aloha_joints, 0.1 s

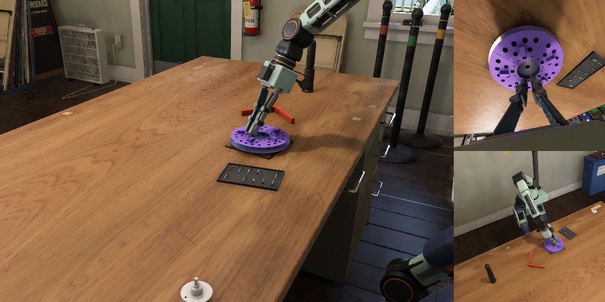R joints 45 52 32 92 6 37 -80, 605 -96 56, 26 40 -88, -78 62 5, 11. Torso joints 305. Base. Camera 156 946 509, 41 -81 -42, -89 -46 1
[0.787, 0.905, 0.566, 1.601, 0.105, 0.640, -1.391, 0.08, 0.305, 0.000, 0.000, 0.000]

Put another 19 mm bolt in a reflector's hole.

[0.786, 0.895, 0.568, 1.599, 0.107, 0.651, -1.385, 0.08, 0.305, 0.000, 0.000, 0.000]
